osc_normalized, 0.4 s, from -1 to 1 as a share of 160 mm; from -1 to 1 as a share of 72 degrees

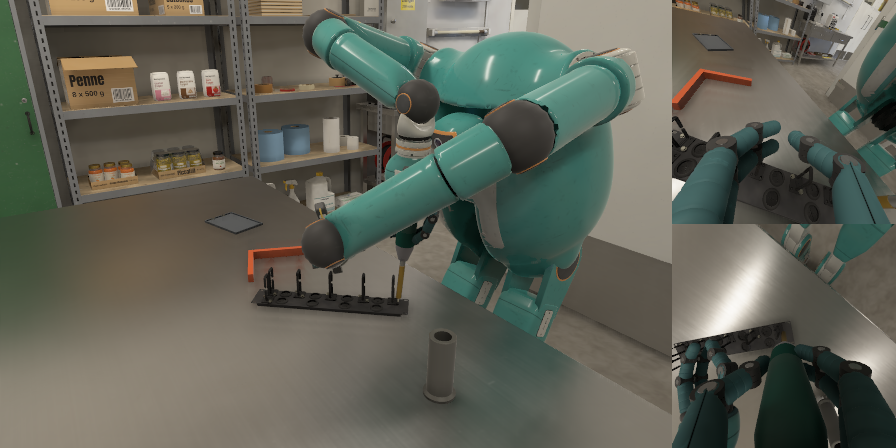R 352 89 922, 1 -7 -100, -64 77 -6, 25, tips 0 -22 145, 12 19 146, -12 22 146. L 438 -8 864, -53 -71 -47, -85 48 23, 8, tips 0 13 146, 12 -12 147, -12 -13 147. Base. Camera 889 732 1259, -48 -80 -36, -85 52 -2

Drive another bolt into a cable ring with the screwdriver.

[0.014, -0.004, -0.013, 0.000, 0.000, 0.000, 0.83, 0.000, 0.000, 0.000, 0.000, 0.000, 0.000, 0.000, 0.000, 0.000, 0.000, 0.000, 0.000, 0.000, 0.000, 0.000, 0.87, 0.000, 0.000, 0.000, 0.000, 0.000, 0.000, 0.000, 0.000, 0.000, 0.000, 0.000, 0.000]
